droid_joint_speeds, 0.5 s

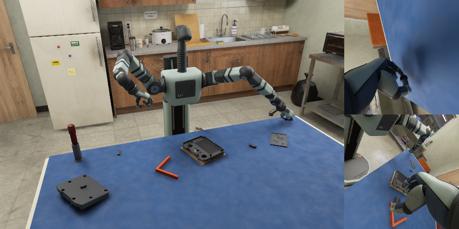R joints 170 35 -12 91 -25 -80 -83, 413 -330 1037, 0 0 -100, 0 100 0, 18, tips 14 18 90, 14 60 92, 6 36 62, -8 34 55. L joints 116 21 -48 89 -2 1 -2, 368 670 772, -45 35 -82, -74 -66 12, 7, tips 15 -25 90, 15 -52 92, 6 -37 57, -8 -35 51. Torso joints 603. Base. Camera 1678 -509 1615, -87 23 -44, 27 96 -3

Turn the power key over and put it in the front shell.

[0.00, 0.00, 0.00, 0.00, 0.00, 0.00, 0.00, 0.78, 0.000, 0.000, 0.000, 0.000, 0.000, 0.000, 0.000, 0.000, 0.000, 0.000, 0.000, 0.000, -0.41, -0.30, 0.04, -0.11, 0.46, -0.17, 0.10, 0.95, 0.000, 0.000, 0.000, 0.000, 0.000, 0.000, 0.000, 0.000, 0.000, 0.000, 0.000, 0.000, 0.000, 0.000, 0.000, 0.000]
